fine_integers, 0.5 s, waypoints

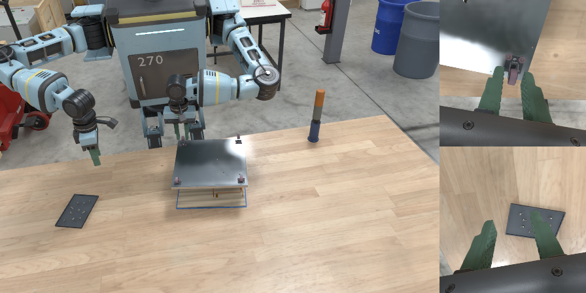R 421 -269 192, 0 0 -100, 100 9 0, 42. L 308 26 146, 0 -1 -100, -18 -98 1, 22. Base. Camera 1377 0 927, -77 12 -62, 18 98 -4
42134,-26856,19196,21190,23162,-61,4213,30767,2625,14613,31217,-2864,-29,2198,0,0,0

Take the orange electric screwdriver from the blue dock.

42135,-26861,19197,21187,23162,-58,4213,30746,2581,18526,31204,-2868,-55,2198,1,27,0
